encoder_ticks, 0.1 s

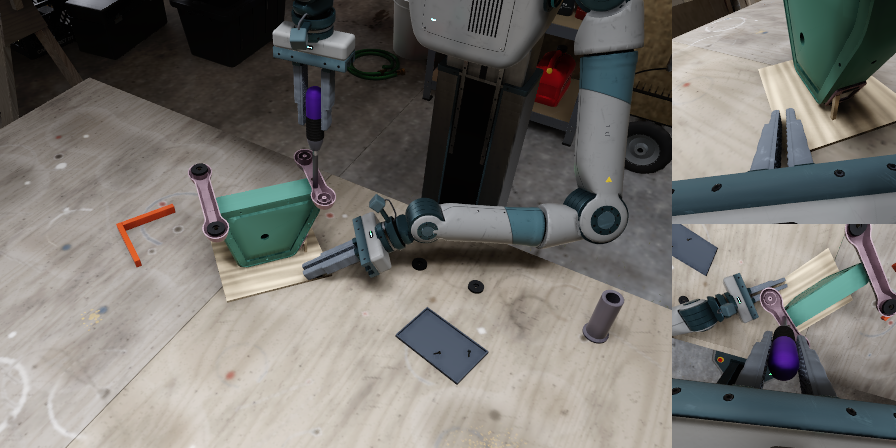R joints 101 33 -89 118 -80 92 -105, 507 -112 340, 2 0 -100, 18 -98 0, 33. L joints 23 22 -57 101 -160 33 12, 583 -81 22, 56 -69 -46, -78 -63 -1, 8. Torso joints 754. Base. Camera 1266 411 976, -61 -38 -70, -53 84 0
3192,2424,1038,3385,1138,3093,849,33,2305,2295,1394,3196,224,2419,2182,8,754,0,0,2048

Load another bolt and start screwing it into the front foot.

3197,2410,1033,3369,1148,3109,846,23,2312,2289,1379,3168,234,2450,2180,9,753,0,0,2048
